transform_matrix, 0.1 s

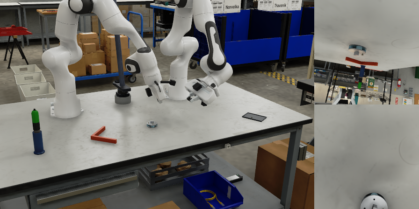R 414 43 136, 4 29 -95, 98 -19 -2, 6. L 446 212 127, 0 -86 -51, 98 10 -16, 11. Camera 1992 -767 749, -84 42 -34, 45 89 1
right matrix: 0.191 0.981 0.037 0.414 0.936 -0.193 0.294 0.043 0.296 -0.021 -0.955 0.136; gripper: 0.006
left matrix: -0.191 0.982 0.002 0.446 0.499 0.099 -0.861 0.212 -0.845 -0.163 -0.509 0.127; gripper: 0.011

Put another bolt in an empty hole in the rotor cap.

right matrix: 0.339 0.938 0.067 0.412 0.902 -0.345 0.259 0.039 0.266 -0.027 -0.963 0.129; gripper: 0.000
left matrix: -0.275 0.961 0.007 0.462 0.593 0.175 -0.786 0.252 -0.757 -0.212 -0.618 0.121
